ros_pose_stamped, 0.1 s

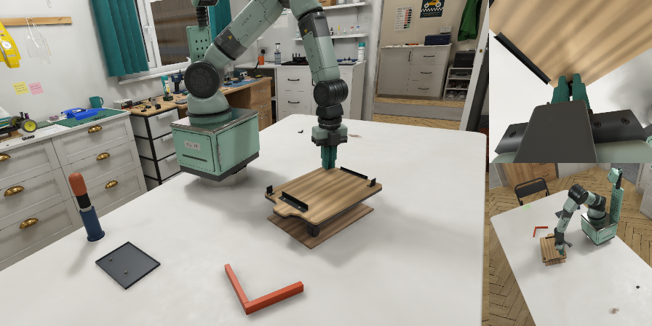R 399 61 109, 1 0 -100, -72 -69 -1, 11. Camera 717 -763 517, -57 71 -41, 80 59 -8
pose: {position: {x: 0.3992, y: 0.0612, z: 0.1089}, orientation: {x: -0.920, y: 0.392, z: -0.007, w: 0.000}}
gripper: {position: 0.0110}

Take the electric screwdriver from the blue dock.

pose: {position: {x: 0.4005, y: 0.0597, z: 0.1259}, orientation: {x: -0.920, y: 0.392, z: -0.007, w: 0.000}}
